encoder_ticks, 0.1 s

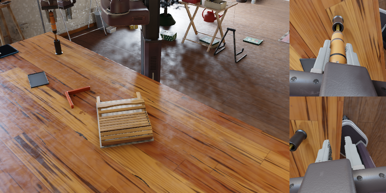R joints 7 11 56 91 0 21 30, 382 -229 183, 1 0 -100, -60 -80 -1, 30. L joints -34 42 20 75 1 43 -49, 456 -78 227, 0 -1 -100, -99 -13 0, 30. Torso joints 799. Base. Camera 120 1638 825, -11 -81 -58, -99 14 0
2125,2177,2687,3087,2045,2288,2388,30,1663,2529,2271,2897,2055,2540,1485,30,799,0,0,2048

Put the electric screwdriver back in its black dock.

2125,2177,2687,3088,2046,2288,2387,30,1663,2559,2285,2887,2056,2504,1484,19,799,0,0,2048
